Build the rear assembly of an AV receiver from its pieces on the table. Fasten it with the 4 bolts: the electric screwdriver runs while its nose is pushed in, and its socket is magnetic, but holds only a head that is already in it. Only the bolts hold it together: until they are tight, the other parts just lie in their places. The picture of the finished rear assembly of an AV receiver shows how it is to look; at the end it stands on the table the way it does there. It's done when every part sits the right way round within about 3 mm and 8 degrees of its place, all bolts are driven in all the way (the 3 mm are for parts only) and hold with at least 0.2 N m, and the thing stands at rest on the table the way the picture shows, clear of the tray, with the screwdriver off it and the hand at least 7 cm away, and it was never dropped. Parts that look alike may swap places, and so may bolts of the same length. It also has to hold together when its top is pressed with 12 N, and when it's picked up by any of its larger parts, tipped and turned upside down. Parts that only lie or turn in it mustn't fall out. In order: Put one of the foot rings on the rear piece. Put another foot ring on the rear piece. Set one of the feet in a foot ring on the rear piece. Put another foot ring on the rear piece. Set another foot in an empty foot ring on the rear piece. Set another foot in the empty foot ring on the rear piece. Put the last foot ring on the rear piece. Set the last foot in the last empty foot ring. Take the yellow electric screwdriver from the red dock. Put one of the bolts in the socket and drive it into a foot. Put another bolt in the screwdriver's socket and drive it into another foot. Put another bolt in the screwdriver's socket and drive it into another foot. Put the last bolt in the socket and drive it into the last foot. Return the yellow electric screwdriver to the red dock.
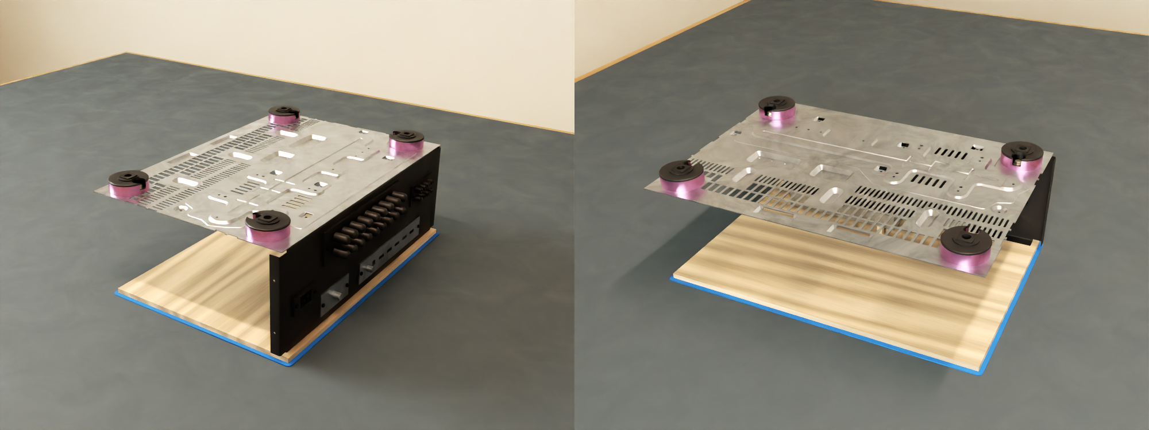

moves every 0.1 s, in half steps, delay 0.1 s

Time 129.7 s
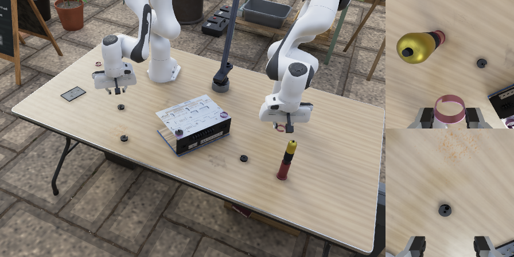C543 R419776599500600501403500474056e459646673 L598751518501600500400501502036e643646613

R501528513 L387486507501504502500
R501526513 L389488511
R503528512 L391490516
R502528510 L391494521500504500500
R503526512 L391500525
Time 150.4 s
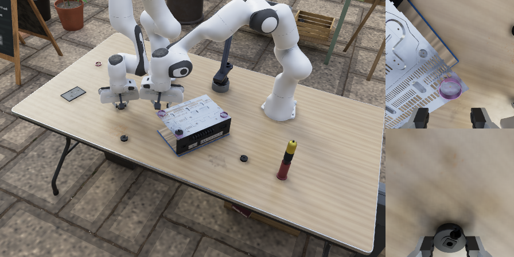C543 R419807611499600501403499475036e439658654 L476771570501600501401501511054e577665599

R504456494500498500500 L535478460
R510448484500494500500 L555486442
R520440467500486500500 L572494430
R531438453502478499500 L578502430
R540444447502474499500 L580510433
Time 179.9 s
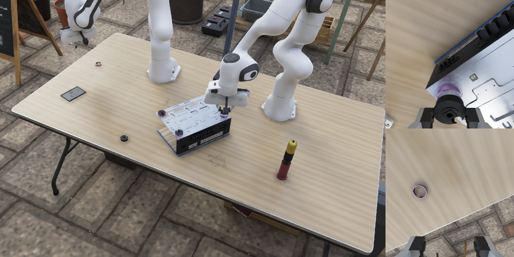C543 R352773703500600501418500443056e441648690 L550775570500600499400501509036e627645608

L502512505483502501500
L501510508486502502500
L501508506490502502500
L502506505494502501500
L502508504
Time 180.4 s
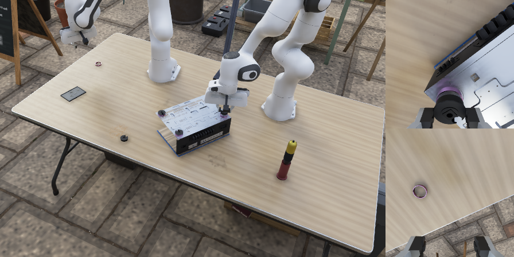C543 R352773703500600501418500443056e441648690 L551777571499599488401500510036e626645609

L501508502
L500508500
L500506500
hold
L499500503
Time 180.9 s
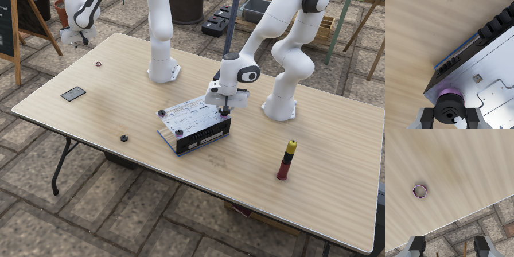C543 R352773703500600501418500443056e442648690 L551779572499599487401501511036e624645609

hold
L500500504
L501502502503500501500
L501502502506500499500
L500504500511500500500
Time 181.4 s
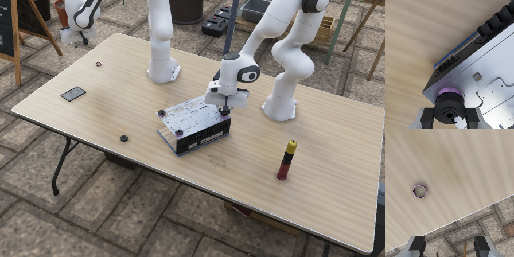C543 R352773703500600501418500443056e442648690 L551779572499599489401500511036e624645608

L500504500513500499500
L500506500513500499500
L499504498513498499500
L501504497510500498500
L499502498
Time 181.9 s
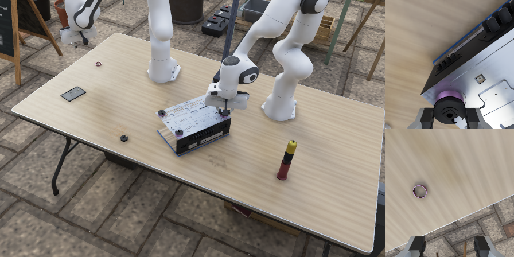C543 R352773703500600501418500443056e442648690 L551780572500600500401500510036e622645607

L499502498
L499502498
hold
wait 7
L499500498500500500514
L499500498500500500512
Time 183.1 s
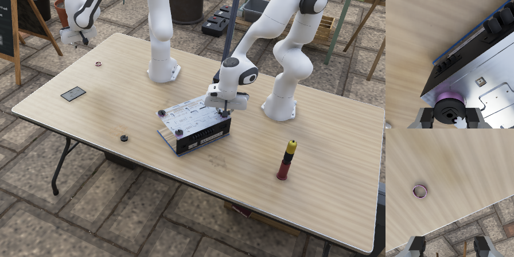C543 R352773703500600501418500443056e441648690 L551781572501600501401501511036e621645606

L500500500
hold
hold
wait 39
R508500503500502500500
R519500507500508500500
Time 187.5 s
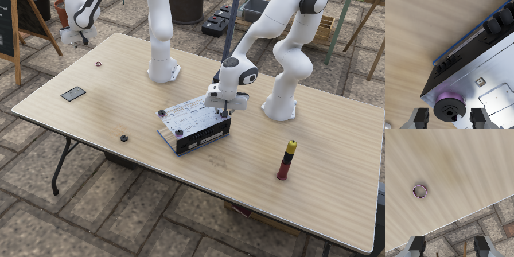C543 R352773703500600501418500443056e442648690 L551781572501600501401501511048e621645606

R533516514500516500500
R545540517500524500500
R551564516500530500500
R549574515500532500500e466512502
R543572513500528500500
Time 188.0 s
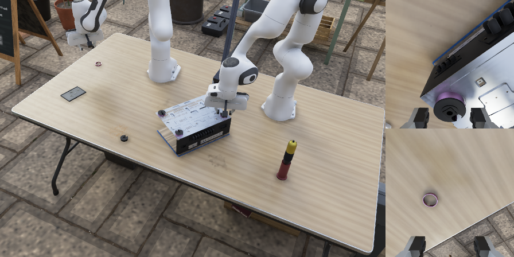C543 R362782706500600501408500460056e439649691 L551781572501600501401501511048e621645606

R534562511500522500500
R522548505500514500500
R515538504500508500500
R509526500
R506520499
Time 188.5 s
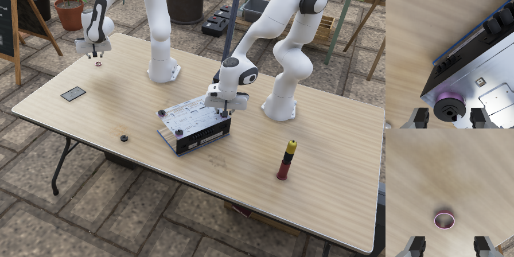C543 R369796708499600500403500475056e430653691 L551781572501600501401501511048e621645606

R503512501
hold
hold
hold
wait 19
R501502502500492500500
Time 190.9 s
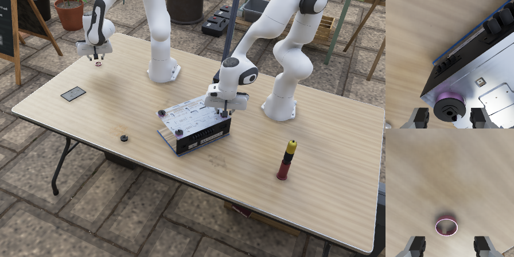C543 R369798708499600501403500474056e429654691 L551781572501600501401501511048e621645606

R500506504500482500500
R500510509500472500500
R500510509500468500500
R500510509500466500500
R499508507500466500500
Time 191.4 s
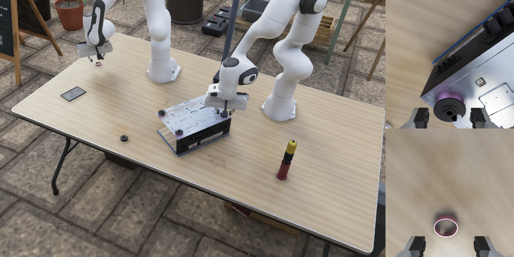C543 R369800710500600500411500454056e427655693 L551781572501600501401501511048e621645606

R499510507500466500500
R499510507500466500500
R501512506500468500500
R499512507500468500500
R500516509500472500500
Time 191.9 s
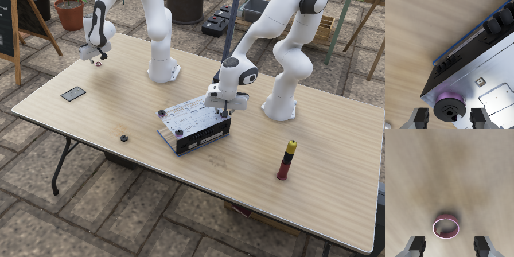C543 R369803712500600500430500429056e425656696 L551781572501600501401501511048e621645606

R500518509500482500500
R501520506500490500500
R501520502
R500516500
R500510500
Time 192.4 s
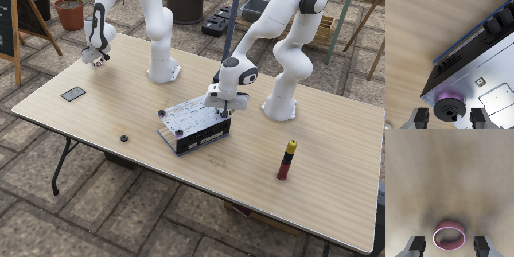C543 R369808713500600500440500420056e420660698 L551781572501600501401501511048e621645606

R501506502
hold
hold
R500500500500500500476
hold
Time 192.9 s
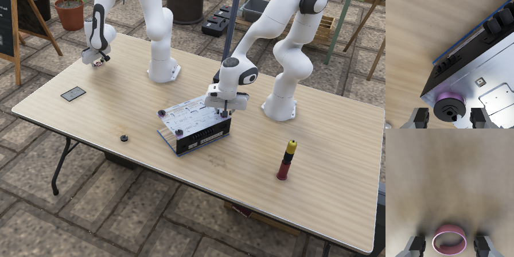C543 R369809713500600500440500420052e419661699 L551781572501600501401501511048e621645606

hold
hold
hold
hold
R500500500500500500494
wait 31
L500500500500500500508
R500488500 L500496500
R500470500 L500490500
R501452487 L500482500
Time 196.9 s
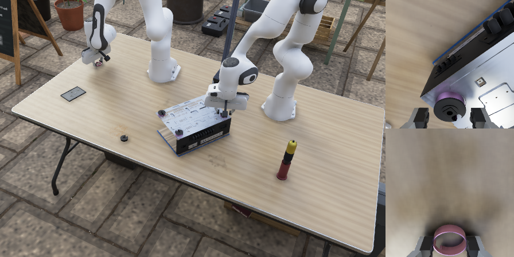C543 R369807713500600500440500420036e422659698 L551780572501600501401501511056e622645607

R503444463498500496500 L499476498
R511442436496498491500 L497472497501500502500
R515444416493498485500 L494468492502500505500
R519448401491496480500 L490466487504502509500
R523454395487496477500 L482466484507504515500
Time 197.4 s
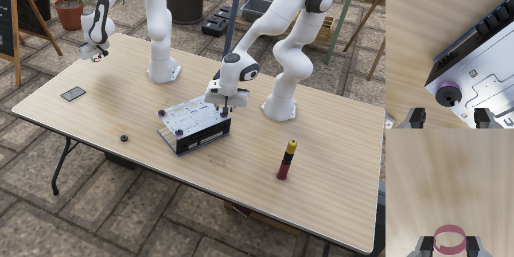C543 R371793699506600497440501420036e437650691 L550773571498600502401498511056e630645609

R527458394487496475500 L478468479509504520500
R528462393486496473500 L475470474512506526500
R528464393486496473500 L472470473513506529500
R531464394486496473500 L470474472513506529500e512502473
R534464395487496475500 L467476471511506530500
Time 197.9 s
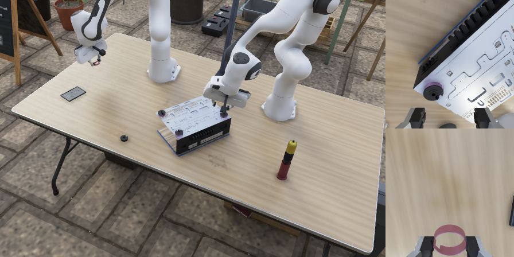C543 R378783674526596488443505418036e444648687 L544765565479597511404478515056e634645607

R534466395484496474500 L468476468511506530500
R534470397484496474500 L466476469511504530500
R540472399484498474500 L466478469511504530500
R542472400484498474500 L466480469511506530500
R542472400484498474500 L467480467510506531500
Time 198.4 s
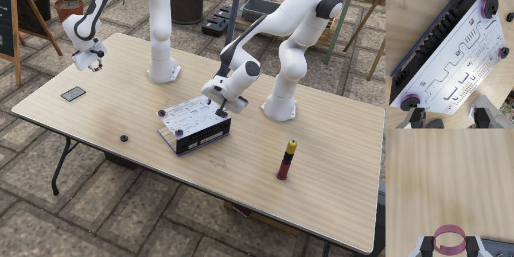C543 R388774645548585478447507415036e446648682 L535759557452585523416448516056e632646599

R545472401487496475500 L467482467510504531500
R550472401485496476500 L467482467510504531500
R552476402484498474500 L465482466510504531500
R555478403484498474500 L465482467510504531500
R557478404485498476500 L465482467510504531500
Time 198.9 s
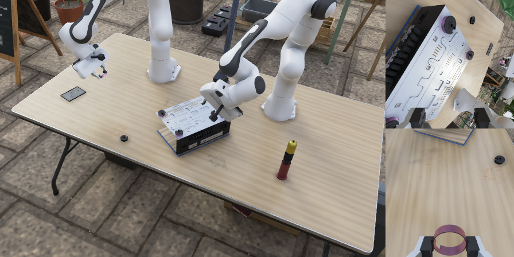C543 R399767621564571471451508413036e444649678 L526754549434568532433427514056e624646597

R559476403485500476500 L464482470510504531500
R560476405484500474500 L464484470508502532500
R561474407484498474500 L464484468509502533500e413524506
R563474410485498476500 L465486467509502533500
R564476414485500476500 L464488470510502533500
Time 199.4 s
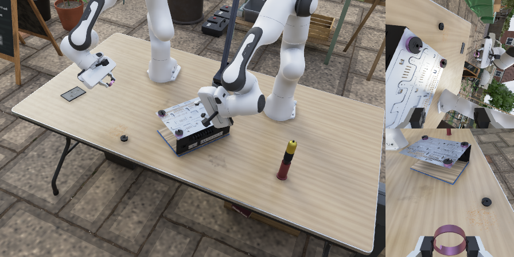C543 R415761597577552464454507411036e440651672 L516749540418543538457410510056e604650599

R568476417485500476500 L467488471510502533500
R570476418485500476500 L464486474510502533500
R575476418484500474500 L463488473510500531500
R579478418484500474500 L464490474509500529500
R580480420485500476500 L464492479506500524500
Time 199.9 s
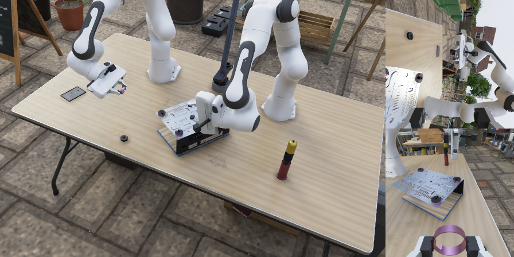C543 R433754575587530460457505410036e436654665 L506745532410515542485401504056e587659595

R583478421485502476500 L463494482506500517500e466532483
R584478423486502478500 L466496487505500511500
R583480425487502482500 L468496488503500507500
R581482426489502485500e487524466 L472494491
R581480426492502488500 L474498496
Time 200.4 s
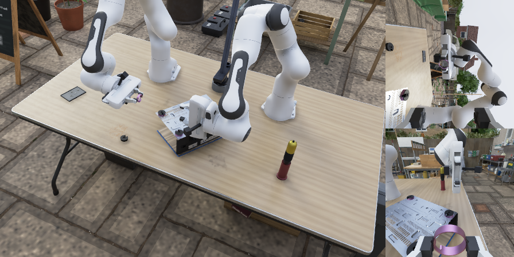C543 R455748554590508458458501409036e433660656 L497743527409500542500400500056e579666590

R580480429 L479498496
R580480435498502496500 L480500500
R571484448499502498500 L482500504
R557488461 L486500504
R540490473 L489500505
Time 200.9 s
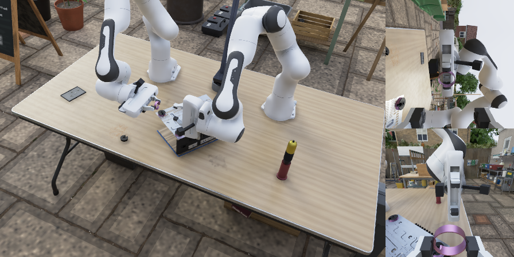C543 R477743537591501458458500409036e435664647 L491742527410500543500400500056e577668590

R530492484 L491502504
R518494492 L493500503
R509498496 L498500501
hold
hold
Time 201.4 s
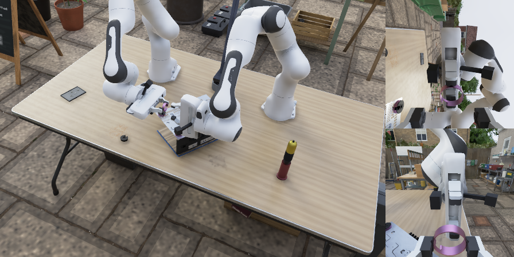C543 R482742533590501457457500410036e436664646 L489742528409500542500400500056e577668591

hold
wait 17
L495500504
L486498513
L479496521
L476496520e493500514
